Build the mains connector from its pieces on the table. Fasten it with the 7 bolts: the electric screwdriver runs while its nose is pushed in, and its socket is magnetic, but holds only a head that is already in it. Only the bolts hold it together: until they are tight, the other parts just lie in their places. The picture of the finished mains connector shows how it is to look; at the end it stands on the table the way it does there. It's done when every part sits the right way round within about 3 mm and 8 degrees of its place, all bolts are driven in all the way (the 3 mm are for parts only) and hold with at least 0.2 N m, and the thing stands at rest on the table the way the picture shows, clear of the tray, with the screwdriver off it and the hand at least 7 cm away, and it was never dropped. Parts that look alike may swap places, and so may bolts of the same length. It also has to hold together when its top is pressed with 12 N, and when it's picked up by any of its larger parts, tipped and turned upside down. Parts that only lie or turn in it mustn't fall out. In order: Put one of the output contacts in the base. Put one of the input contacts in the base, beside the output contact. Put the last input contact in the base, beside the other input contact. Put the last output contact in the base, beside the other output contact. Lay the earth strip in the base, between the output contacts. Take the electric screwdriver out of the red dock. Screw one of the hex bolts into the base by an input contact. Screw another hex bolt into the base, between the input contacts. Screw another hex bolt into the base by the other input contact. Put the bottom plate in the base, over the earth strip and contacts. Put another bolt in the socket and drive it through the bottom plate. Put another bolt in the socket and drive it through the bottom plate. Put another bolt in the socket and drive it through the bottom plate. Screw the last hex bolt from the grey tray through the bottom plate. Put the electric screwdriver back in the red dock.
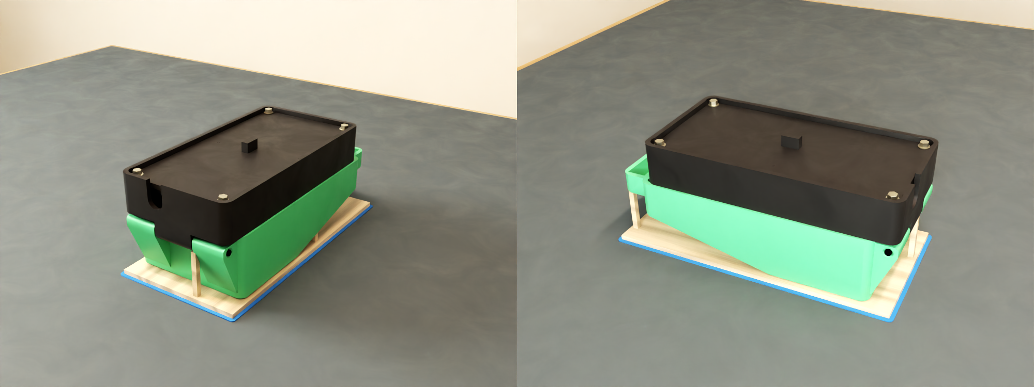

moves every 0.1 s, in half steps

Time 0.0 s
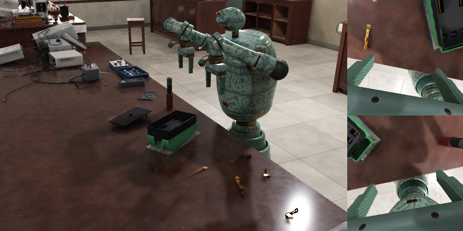C523 R511646753502600497461504592110e491598822 L544649664503600502458500591110e610619649

L502498501
R502500501
hold
hold
hold
L500500500
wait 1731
R503498499499500497500
R508498498497502494500
R514500496493502489500e495506509
R520500493491504483500e495506513
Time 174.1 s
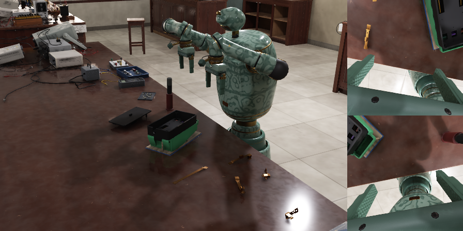C523 R513646752509599494463509592110e491599823 L544649664503600502458499591110e610619650

R528496491488506477500e494510515
R533492487486508471500e490514517
R537486484483510465500e488516521
R544480484481512461500e488520525 Le500500500
R546474480480516454500e486526529
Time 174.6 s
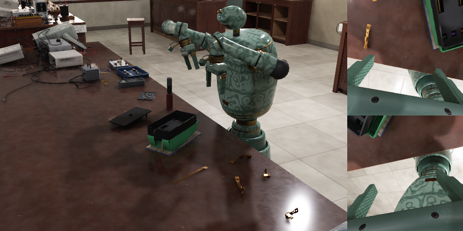C523 R523644749537590477478532592110e488602828 L545649665502600502458500591110e610619650

R543462474478522446500e487530532
R539444472475526442500e489528535
R535432471477532439500e488532537 Le498506499
R521418468479536433500e489534540
R499406465479540424500e490538542
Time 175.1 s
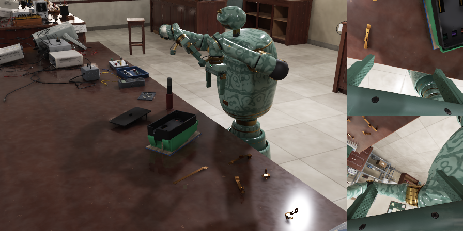C523 R531628741567552447528548583110e485610837 L544650664502600502458499591110e610620649

R477392468482546418500e492536546
R455390474484550415500e493538549
R427392479487552410500e495540550 Le502496501
R394404483492554405500
R368420494496558403500e503540550
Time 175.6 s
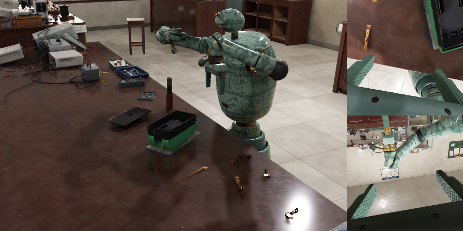C523 R513602735550493414587504550110e484620849 L544649664503600502458500591110e610619649

R351444507499558401500
R339472521502556400500
R335500530506550397500
R352514537506542393500
R378526543506534393500e511522534
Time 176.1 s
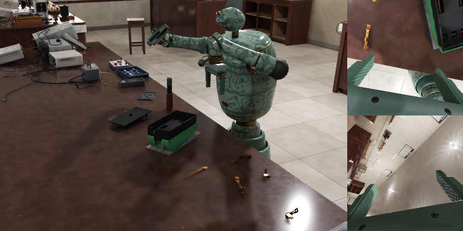C523 R478597741494478403569429511110e486628862 L544649664503600502458499591110e610619650

R397540547506530393500
R412560549508526394500e511522529
R430572550507524398500
R452580551509522404500e512518528
R473582551510520406500e511520525
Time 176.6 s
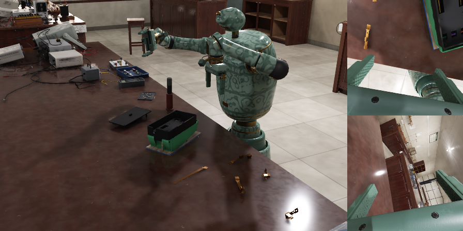C523 R456613754462513408473404498110e489632870 L544649664502600502458499591110e610619650

R490584550511518412500e512516523
R504578549513514420500e512510523
R520570546513512429500
R528564544513510434500e512506519
R533552539513508441500
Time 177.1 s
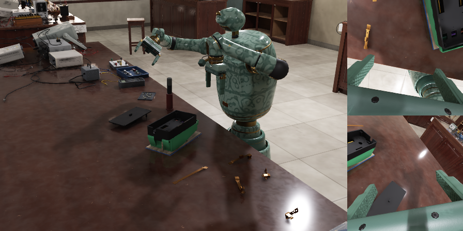C523 R458632767473547416417445496110e493636877 L544649664503600502458499591110e610619650

R538546538514504448500e508506514
R538538533512504454500
R534530529511502460500e507506508
R533520526510502467500
R529516521508500474500
